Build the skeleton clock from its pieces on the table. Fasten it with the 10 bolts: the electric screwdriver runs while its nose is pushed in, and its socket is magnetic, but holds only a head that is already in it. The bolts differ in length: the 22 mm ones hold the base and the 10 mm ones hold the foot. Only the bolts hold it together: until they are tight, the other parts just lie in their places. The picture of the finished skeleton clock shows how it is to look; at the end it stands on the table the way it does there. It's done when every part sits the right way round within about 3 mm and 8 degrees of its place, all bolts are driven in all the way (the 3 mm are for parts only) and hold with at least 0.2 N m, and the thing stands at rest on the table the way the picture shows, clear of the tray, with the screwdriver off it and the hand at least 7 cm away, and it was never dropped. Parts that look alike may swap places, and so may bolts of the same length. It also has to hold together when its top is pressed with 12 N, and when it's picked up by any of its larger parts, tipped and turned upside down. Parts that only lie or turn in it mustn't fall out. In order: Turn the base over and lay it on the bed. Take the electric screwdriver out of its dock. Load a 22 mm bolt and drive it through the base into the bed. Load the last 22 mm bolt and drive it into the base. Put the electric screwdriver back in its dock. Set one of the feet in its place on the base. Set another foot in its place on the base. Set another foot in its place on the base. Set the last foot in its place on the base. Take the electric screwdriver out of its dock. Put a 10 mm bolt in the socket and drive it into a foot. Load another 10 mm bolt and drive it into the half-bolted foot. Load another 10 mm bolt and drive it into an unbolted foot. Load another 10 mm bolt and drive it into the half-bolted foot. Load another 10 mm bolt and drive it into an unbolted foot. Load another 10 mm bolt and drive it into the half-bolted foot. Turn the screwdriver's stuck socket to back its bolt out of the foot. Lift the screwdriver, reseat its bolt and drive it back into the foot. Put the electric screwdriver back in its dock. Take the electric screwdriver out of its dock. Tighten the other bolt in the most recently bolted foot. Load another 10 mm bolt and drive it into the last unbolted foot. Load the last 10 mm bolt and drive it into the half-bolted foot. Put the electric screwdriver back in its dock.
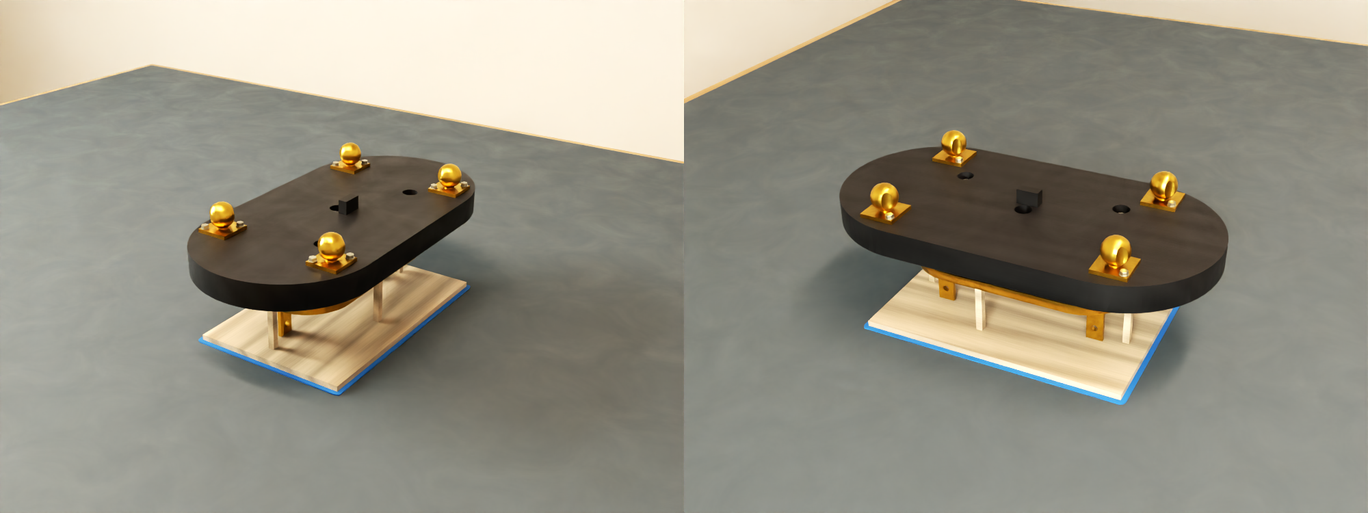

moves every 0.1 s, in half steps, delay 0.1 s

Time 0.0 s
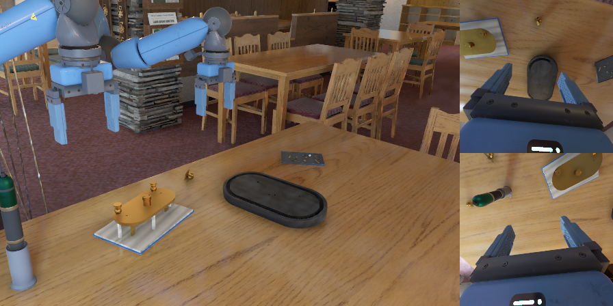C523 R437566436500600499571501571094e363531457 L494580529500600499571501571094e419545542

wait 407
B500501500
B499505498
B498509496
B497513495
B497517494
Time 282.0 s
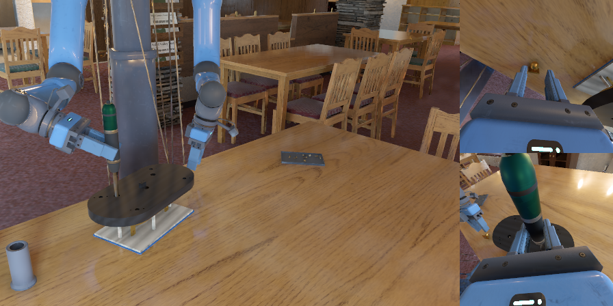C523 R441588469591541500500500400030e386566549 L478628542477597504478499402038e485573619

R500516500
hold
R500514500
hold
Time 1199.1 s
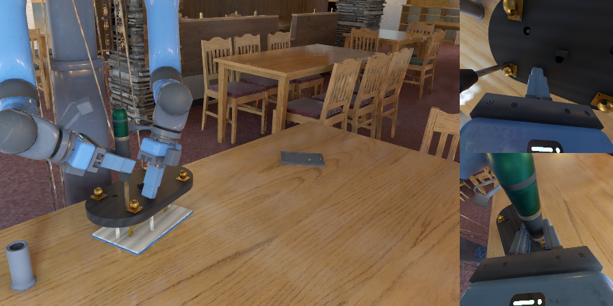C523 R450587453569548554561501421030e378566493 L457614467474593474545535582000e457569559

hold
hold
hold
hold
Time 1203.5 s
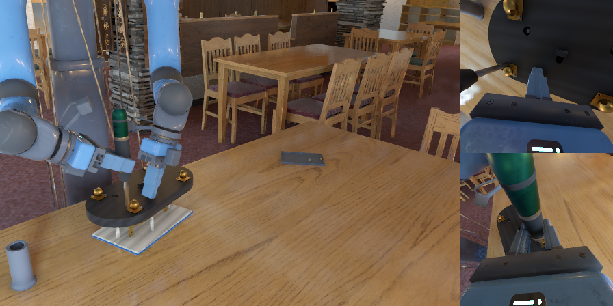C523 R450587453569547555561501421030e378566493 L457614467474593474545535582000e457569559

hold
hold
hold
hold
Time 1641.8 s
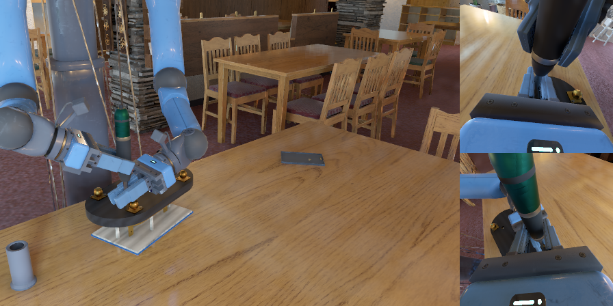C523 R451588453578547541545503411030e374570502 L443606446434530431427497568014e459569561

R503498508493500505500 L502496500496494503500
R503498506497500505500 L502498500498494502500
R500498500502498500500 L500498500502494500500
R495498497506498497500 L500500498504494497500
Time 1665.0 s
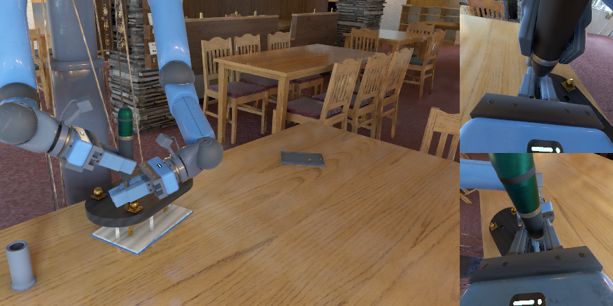C523 R451588453577549540545503411030e374570502 L442606448416528453450497587014e466562546

R496498501501500496500 L498500500500496498500
R501498508492500501500 L498498502494494501500
R503498508492500503500 L498498500494494503500
R502498500500500502500 L500498500500496502500
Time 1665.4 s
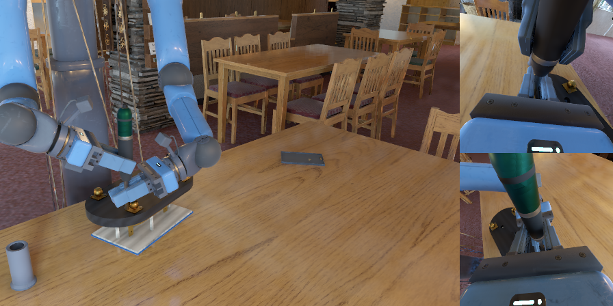C523 R451588453577550540545501411030e374570502 L442606448419527449446498584014e465564549

R497496496506498497500 L498500498504496499500
R493496495505500493500 L497500496503494495500
R494496501501500496500 L498500498500494498500
R499496508492500501500 L500498500494496503500
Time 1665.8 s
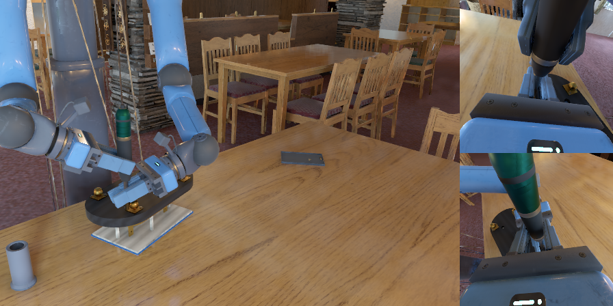C523 R451588453578547541545503411030e374570502 L442606448421530447443497582014e464565551

R501496508492500503500 L500496500494494503500
R500496500500500502500 L500498498500494502500
R495496497506498497500 L500500498504496499500
R493494495505498493500 L500500498503494495500
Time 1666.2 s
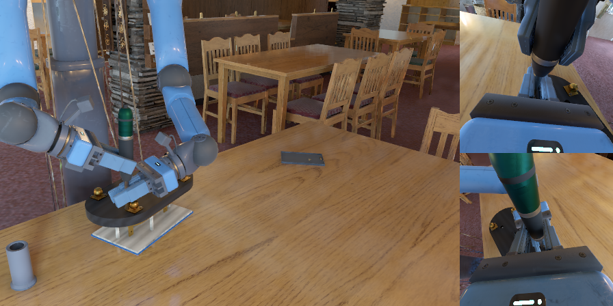C523 R451588453577550540545502411030e374570502 L442606448422528444441497580014e463566553

R494494501501500496500 L500500498500494498500
R499496506492500501500 L502498500494494503500
R501496506492500503500 L502496500494494503500
R498496498500500502500 L502498498500494502500
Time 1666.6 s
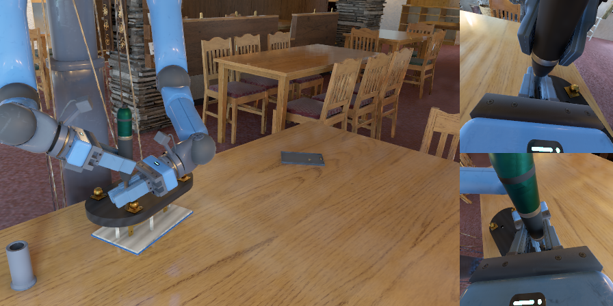C523 R451588453577550540545501411030e374570502 L442606447425527440437498578014e462567555

R495494493506500497500 L500500498504496499500
R491496493505500493500 L500500498503494495500
R494496499499500496500 L500498498500494498500
R501498508492500501500 L500496500492494503500
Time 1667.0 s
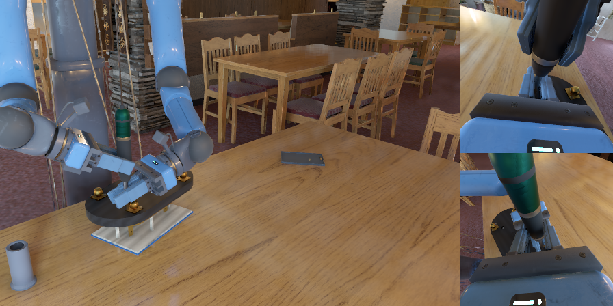C523 R451588452578547541545503411030e374570501 L442606447428530438434497575014e461567556

R503498508492500503500 L500498502494494503500
R500498500500500502500 L500500498500496500500
R495498495506498497500 L500500498504496497500
R491498493505498493500 L499500496503494495500
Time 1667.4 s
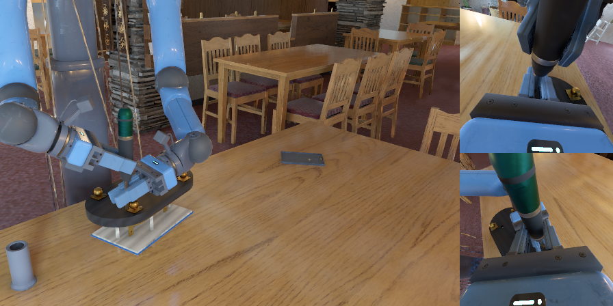C523 R451588453577549540545502411030e374570502 L443606447429528435432497573014e461568558

R494498499499500496500 L500500498500494498500
R501500508492502503500 L502498500492494503500
R503500508492500503500 L502498500494494503500
R500500500500500502500 L500500498500494500500
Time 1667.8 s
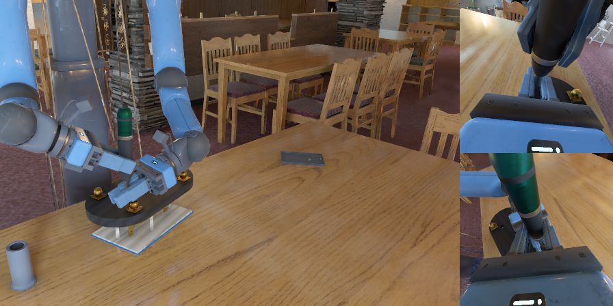C523 R451588453577550539545501411030e374570502 L443606447432527431428498570014e460569560

R497498494506500497500 L500500498504496497500
R493498495507500495500 L500500498504496497500
R496498499501500496500 L500500498500494498500
R501498508492500501500 L502498500494494501500
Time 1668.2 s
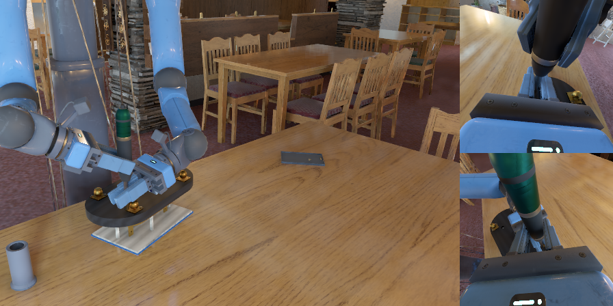C523 R451588453578547541545503411030e374570501 L443606446435530430426497567014e459569561

R503496508492500503500 L502498500494494503500
R502496498500500502500 L502500498500494500500
R497496492506498497500 L500502498504494497500
R493496493505500493500 L500502498503494495500
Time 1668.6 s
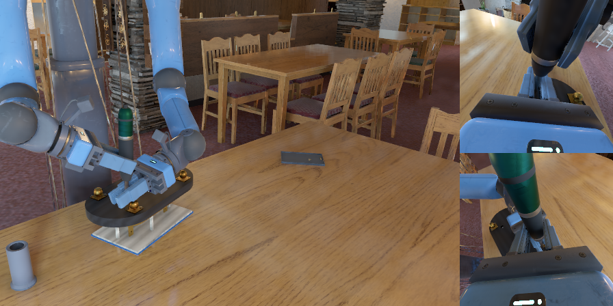C523 R451588453577549541545503411030e374570502 L443606446438528427423496564014e458570563

R496498499499500496500 L500500500498494498500
R501498506492500501500 L500498502492496503500
R501498506492500503500 L502498502494496503500
R500498498500500502500 L502500500500494500500
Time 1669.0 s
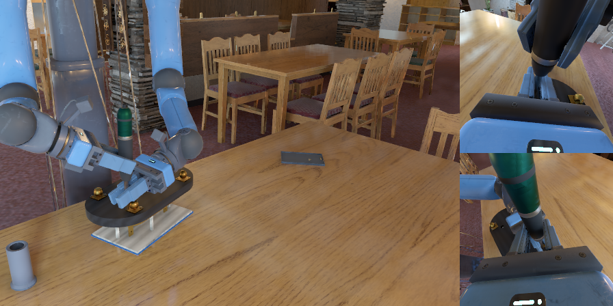C523 R451588453577550540546501411030e374570502 L443606446441527424421497561014e458570565

R497496492506500497500 L500500498504494497500
R493496493505500493500 L500500498503494495500
R496496499499502496500 L500498500498496498500
R501496508490502502500 L500498502492496501500
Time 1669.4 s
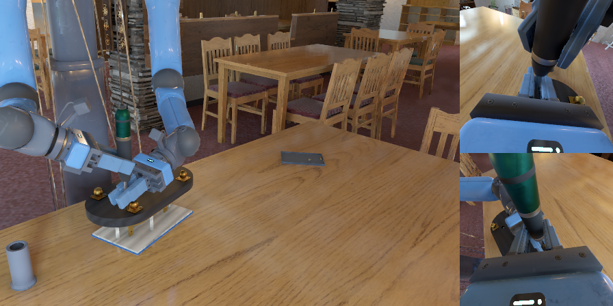C523 R451588452578547542546503411030e374569501 L444606446444530423418497558014e457571566

R503496508492500503500 L502498502494494503500
R502496502500498502500 L502500500500494500500
R497496496506498497500 L502502498504494497500
R493494495507500493500 L500502498503494495500
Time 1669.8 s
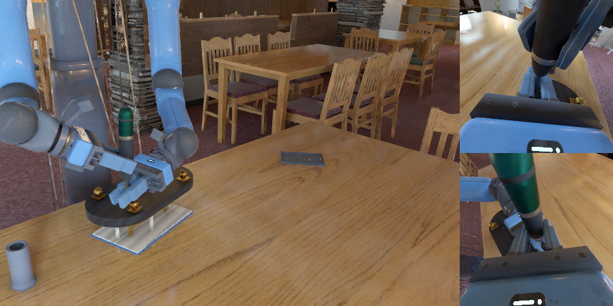C523 R451588453577550541546502411030e374570502 L444606446447528420416496554014e456571568

R494496499501500496500 L500500500
R501498506492500501500 L502498502494496501500
R503498506492500503500 L502498502494494503500
R500498500500500500500 L504498499500494500500
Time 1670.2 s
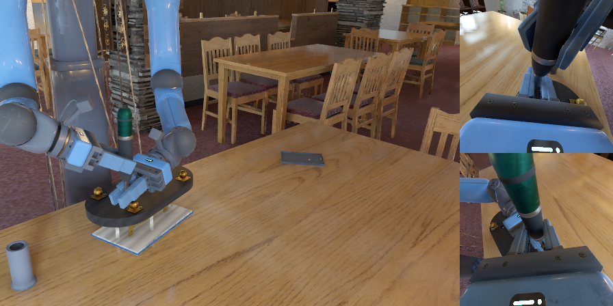C523 R451588453577550540545501411030e374570502 L444606445450527418414497551014e456572569

R495498495506500497500 L502500498504496497500
R493498495505500493500 L500500500503494495500
R496498501499500496500 L500498500498494498500
R501498506492500501500 L500496502492496503500
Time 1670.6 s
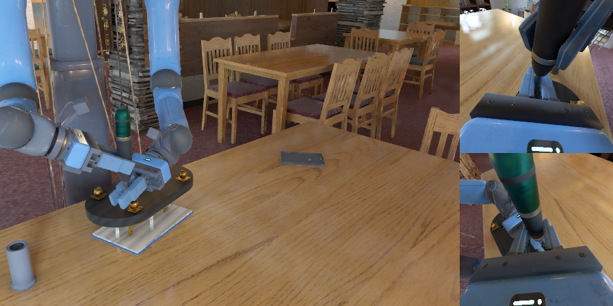C523 R451588453578547541546503411030e374570501 L444606445454530416412497547014e455572570

R503498506492500503500 L502498502494496503500
R502498498500500502500 L502500500500494500500
R499498494506500499500 L500500498504494497500
R497496494504500497500 L500500498504494497500
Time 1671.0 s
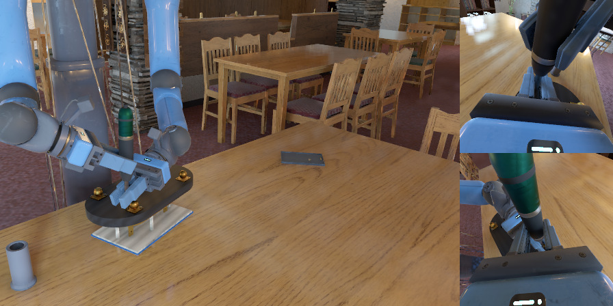C523 R451588453577550541546503411030e374570502 L445606445457528414410496544014e455572571

L500500500500496498500
R500498500 L500500500498498500500
R500498502498502502500
hold
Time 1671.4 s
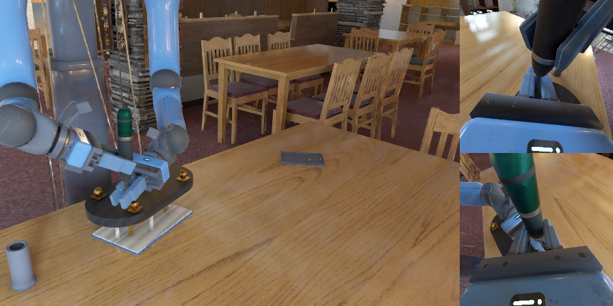C523 R451588453577549541545503411030e374569501 L445606445459529413409495542014e454572572

R500498500500500500500
hold
hold
hold
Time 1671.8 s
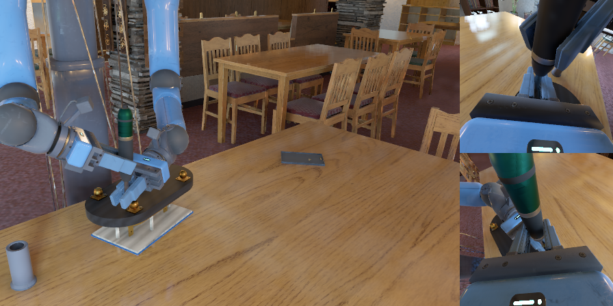C523 R451588453577549541545503411030e374570501 L445606445459528413409495542014e454572572

hold
L498500500498500498514
L498500500500500498505
L498500500500504500500
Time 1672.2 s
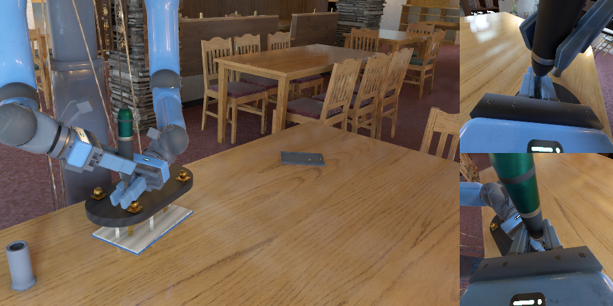C523 R451588453577549541545503411030e374570501 L445606445459528413409496541014e454572572

R498498500 L494500501500520498500
L490500503498532498500
R498498502 L491498505498538500500
L491498509500538500500
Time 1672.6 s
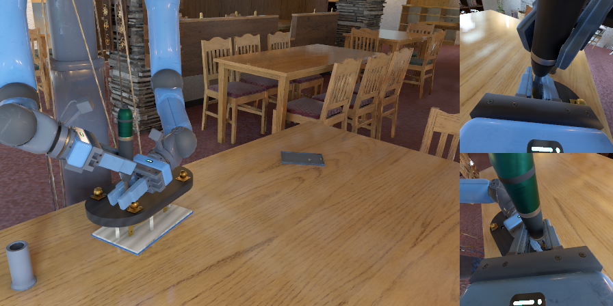C523 R451588453577549541545503411030e374570501 L444606445445528421417496556019e456571568

L493498509500538500500
L491500509500540500500
L493498509500540500500
L493498509500538500500
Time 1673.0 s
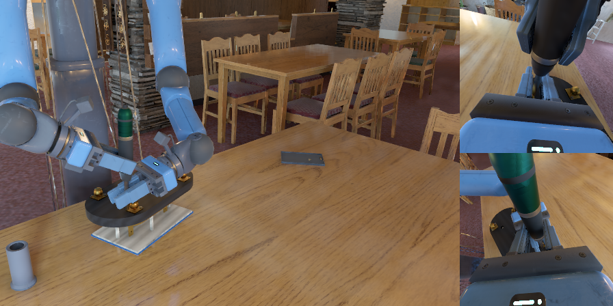C523 R451588453577549540545503411030e374570502 L442606447425527440437497578019e461567556

L493500509500538498500
L493498509500536498500
L497496507502522500500
hold
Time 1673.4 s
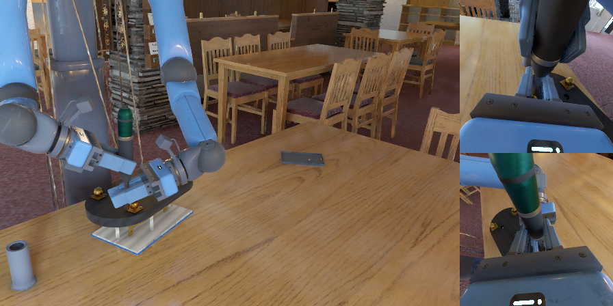C523 R451588453577549541545503411030e374570502 L441606449412527462460497591019e468558541

hold
R500498502498500500500 L498500500500500500481
L498500500
hold
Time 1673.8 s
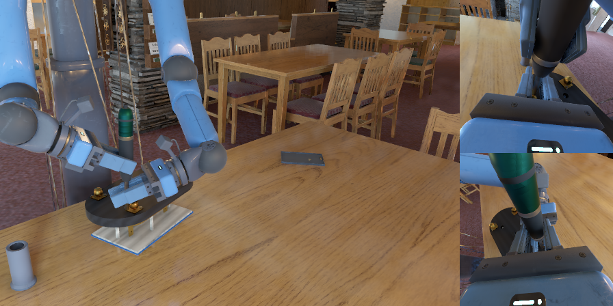C523 R451588453577550540545503411030e374570502 L441606449411528463461497592019e469557539

R498498500
hold
hold
hold
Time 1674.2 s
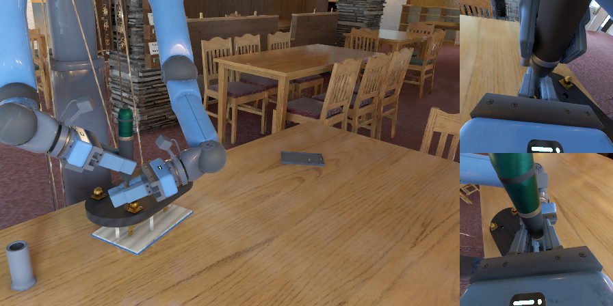C523 R451588453577550540545503411030e374570502 L441606449411528463461497592014e468557539

hold
hold
hold
hold
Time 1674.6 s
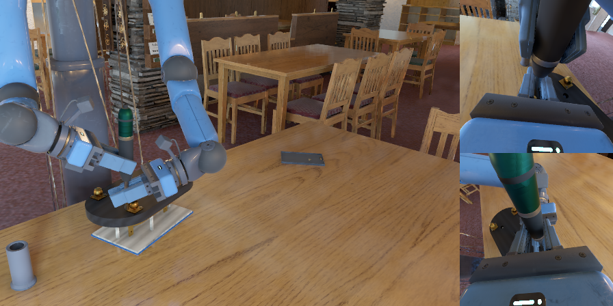C523 R451588453577550540545503411030e374570502 L441606449411528463461497592014e468557539

hold
hold
hold
L500500500500498500500
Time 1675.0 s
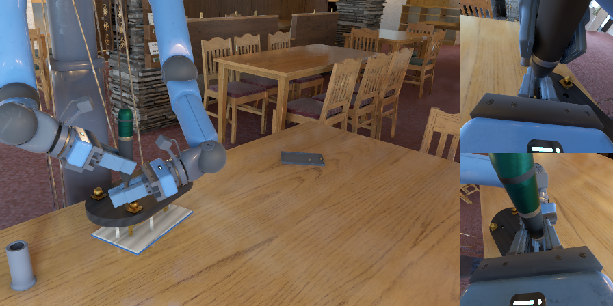C523 R451588453577550540545503411030e374570502 L441606449411528463461497592014e468557539

R496498499502500498500 L500500500502496498500
R496498501 L500500500500496498500
R497498507494500499500 L502500500496496501500
R499500508492500501500 L502498502494494501500
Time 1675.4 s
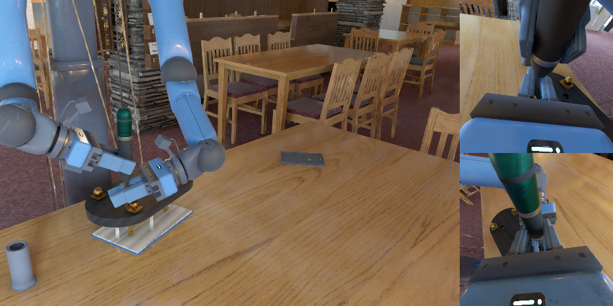C523 R451588453577549540545502411030e374570502 L441606449412529461459498591014e468558541

R498498502498498500500 L502500500500494500500
R497498496506498499500 L502500498504494501500
R495498495508500497500 L502500498506494499500
R493498497503500493500 L504500497502494498500
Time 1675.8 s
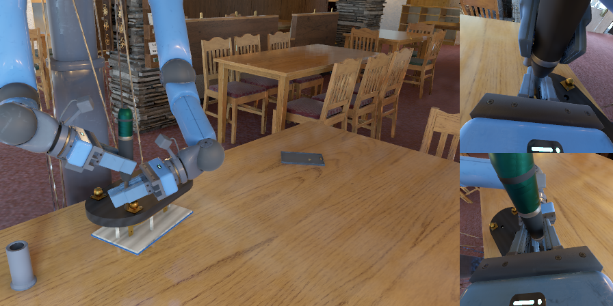C523 R451588453577549541545503411030e374570502 L441606448414528458455497589014e467560543

R497498505496500499500 L504498499496494501500
R501498508490500502500 L504498499494494503500
R500498502496500503500 L504498499498494502500
R497498494504500499500 L504500497504494499500
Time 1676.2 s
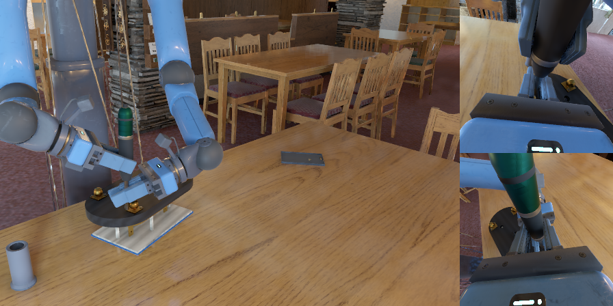C523 R451588453577550539545501411030e374570503 L441606448416527454452499588014e466561545

R495498493507500495500 L502500498504494497500
R493498495 L502500500502494498500
R499498504494500499500 L502498502496494501500
R501498508490500502500 L502498502492494503500
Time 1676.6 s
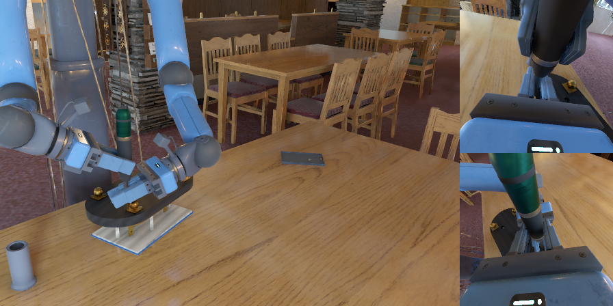C523 R451588453577548541545503411030e374570501 L441606448418530451448497585014e465563547

R500498502496500503500 L502498500498494502500
R499498496504500499500 L502500498504494499500
R495498493507500495500 L502500498504494497500
R493498495 L502500500502494498500
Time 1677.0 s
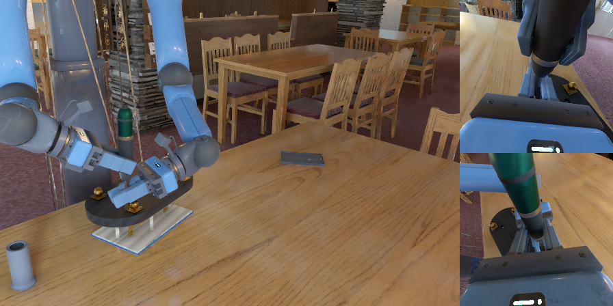C523 R451588453577549541545503411030e374570502 L441606448420529448445497583014e464564550

R499498504494500499500 L502498502496494501500
R501498508490500502500 L502496502492494503500
R500498502496500503500 L502498502498496502500
R497498494504500499500 L502498500504496499500
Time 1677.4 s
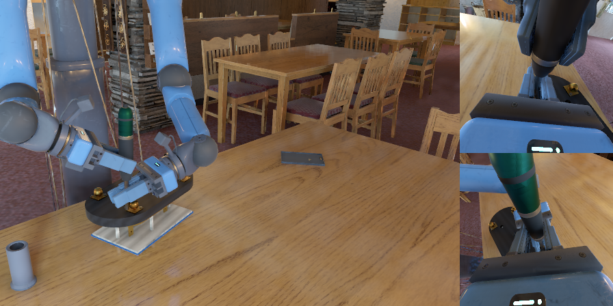C523 R451588453577551539545501411030e374570503 L442606448422527444441498581014e463565552

R495496493507500495500 L500500500504494497500
R493496495 L500498500502494498500
R499498504494500499500 L500498502496494501500
R502498510490500502500 L503496504492494501500
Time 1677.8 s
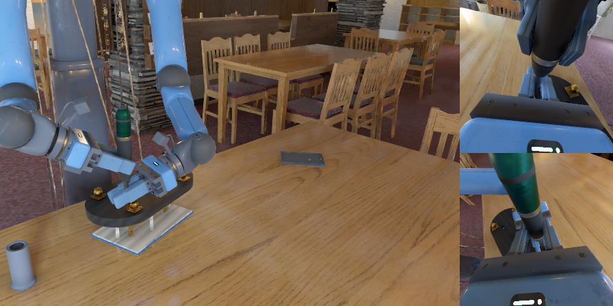C523 R451588453577548541546503411030e374570501 L442606447424529442438497579014e462566554

R501498504496500503500 L502498502498496500500
R499496494504500499500 L502498498504496499500
R495496493508500497500 L502500498504494497500
R493496495503500495500 L502500498500494498500
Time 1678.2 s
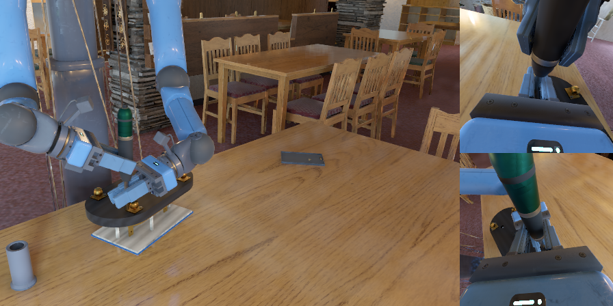C523 R451588453577549541546503411030e374570502 L442606447426529439435496576014e462567555

R499496504494500499500 L502498502494496501500
R501496508490500502500 L504498501492496501500
R500496502498500500500 L504498501498494500500
R499496494504500499500 L504500499504494499500
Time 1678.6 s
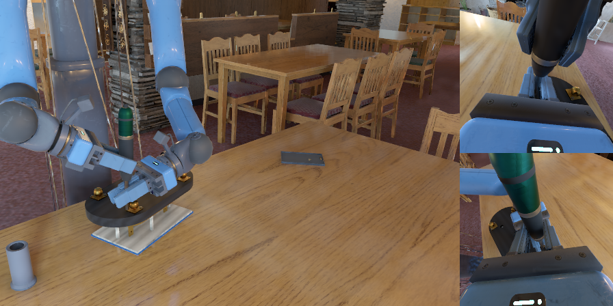C523 R451588453577550540545501411030e374570503 L442606447429527435432498574014e461568557

R495496493508500497500 L502500498504494497500
R493496495503500493500
R497498505494500499500 L502498502496496499500
R499498508490502502500 L504498501492494501500
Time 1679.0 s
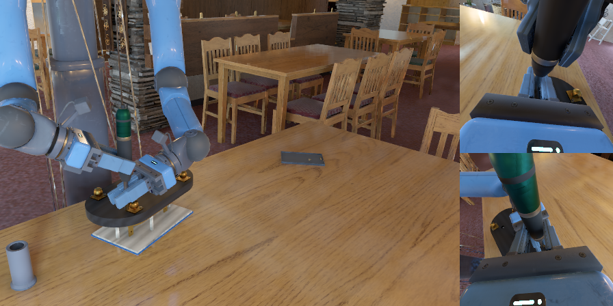C523 R451588453577548541546503411030e374569501 L442606446431529433430497571014e460568559

R500498502496500503500 L504498499498494502500
R497498494504500499500 L504500497504494499500
R495498493508500497500 L502500498504494497500
R493498495503500495500
